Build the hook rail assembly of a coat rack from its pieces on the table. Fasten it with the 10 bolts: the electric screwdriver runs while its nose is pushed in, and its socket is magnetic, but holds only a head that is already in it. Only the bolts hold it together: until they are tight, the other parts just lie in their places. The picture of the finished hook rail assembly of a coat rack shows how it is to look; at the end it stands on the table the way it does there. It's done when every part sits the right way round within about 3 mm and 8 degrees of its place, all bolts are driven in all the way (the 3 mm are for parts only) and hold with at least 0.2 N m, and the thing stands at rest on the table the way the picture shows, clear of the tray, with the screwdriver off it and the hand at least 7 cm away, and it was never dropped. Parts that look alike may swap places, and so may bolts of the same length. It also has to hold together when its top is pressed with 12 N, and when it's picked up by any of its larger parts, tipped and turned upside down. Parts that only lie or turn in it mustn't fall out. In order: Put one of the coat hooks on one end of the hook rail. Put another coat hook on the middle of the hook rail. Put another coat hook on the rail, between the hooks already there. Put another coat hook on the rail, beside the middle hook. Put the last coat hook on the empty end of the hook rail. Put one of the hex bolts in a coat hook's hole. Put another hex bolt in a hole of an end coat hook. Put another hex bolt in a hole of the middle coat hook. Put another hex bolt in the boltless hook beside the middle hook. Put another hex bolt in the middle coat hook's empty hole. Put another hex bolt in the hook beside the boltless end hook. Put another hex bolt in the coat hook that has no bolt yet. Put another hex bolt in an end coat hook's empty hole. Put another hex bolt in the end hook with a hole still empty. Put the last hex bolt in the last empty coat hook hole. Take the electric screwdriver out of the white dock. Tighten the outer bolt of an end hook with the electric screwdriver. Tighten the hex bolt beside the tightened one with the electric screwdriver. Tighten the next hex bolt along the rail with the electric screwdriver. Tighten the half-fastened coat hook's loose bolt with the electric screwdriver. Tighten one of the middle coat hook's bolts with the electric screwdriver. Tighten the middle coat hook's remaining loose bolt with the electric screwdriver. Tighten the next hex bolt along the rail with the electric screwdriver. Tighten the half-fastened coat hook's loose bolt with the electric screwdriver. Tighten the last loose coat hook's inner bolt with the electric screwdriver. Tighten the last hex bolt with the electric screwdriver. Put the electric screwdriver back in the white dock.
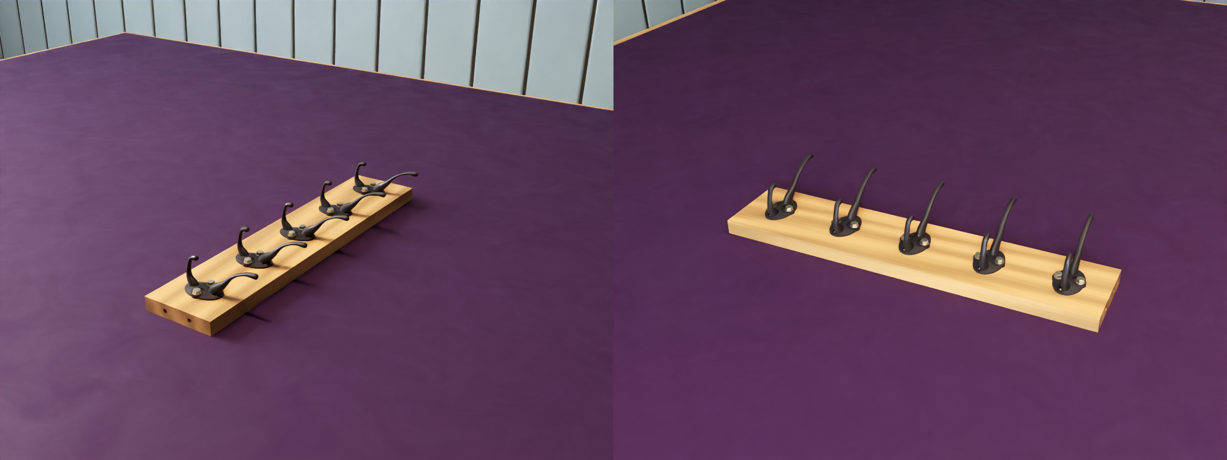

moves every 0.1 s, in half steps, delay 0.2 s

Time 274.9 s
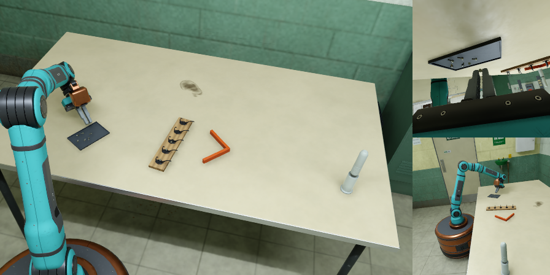C545 R390789551549564441578499563006

R619484494542536520500
R620488493545536519500
R621492493546538517500
R621492495548538515500
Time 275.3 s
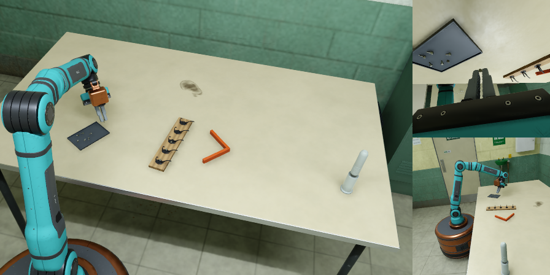C545 R408786550530579447588497547006

R622492495550538515500
R622492493553540513500
R622496490553540510500
R619498491554542507500
